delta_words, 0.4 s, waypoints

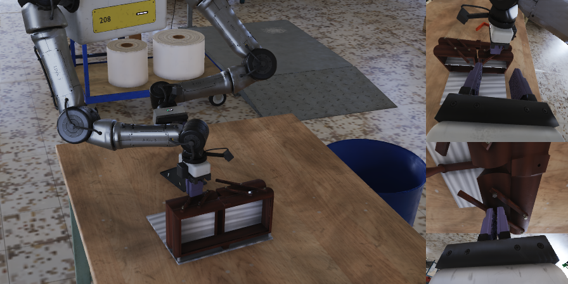R -30 991 1598, 1 100 0, 51 0 -86, 6. L -86 901 1748, 32 36 -88, -94 1 -34, 54. Base. Camera 1174, 1 46 89, 100 -2 0

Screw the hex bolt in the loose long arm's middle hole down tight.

R left 2 down 2 near 3 cw 12 close 6 L left 1 B500500500
